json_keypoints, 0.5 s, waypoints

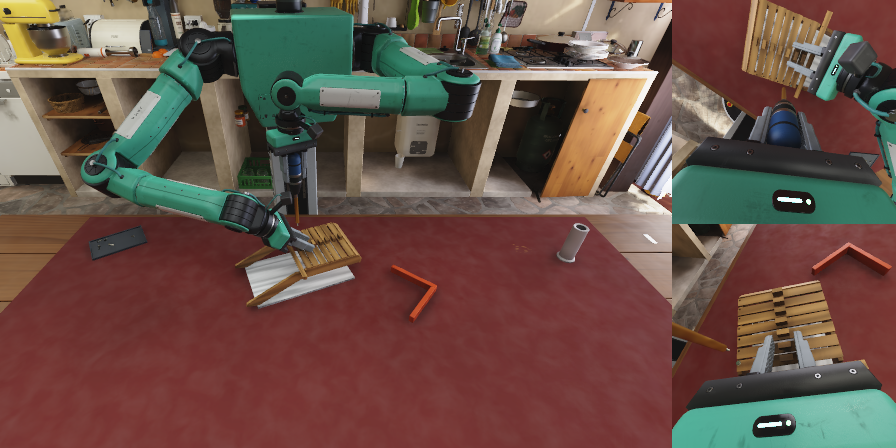R 475 -53 98, -11 74 -67, 99 15 0, 30. L 396 -63 260, 0 0 -100, 29 -96 0, 36. Base. Camera 1194 -165 700, -77 21 -60, 25 97 1
{"right": {"points": [489.0, -141.8, 178.4, 450.9, -57.2, 98.4, 499.9, -49.7, 98.4]}, "left": {"points": [395.2, -62.4, 380.4, 403.9, -89.3, 260.5, 387.6, -35.9, 260.3]}, "base": [0.0, 0.0, 0.000]}

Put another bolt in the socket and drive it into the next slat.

{"right": {"points": [489.2, -141.9, 180.7, 450.9, -57.9, 100.1, 499.8, -50.3, 99.9]}, "left": {"points": [402.0, -60.1, 373.3, 405.3, -69.9, 253.4, 399.5, -50.8, 253.3]}}
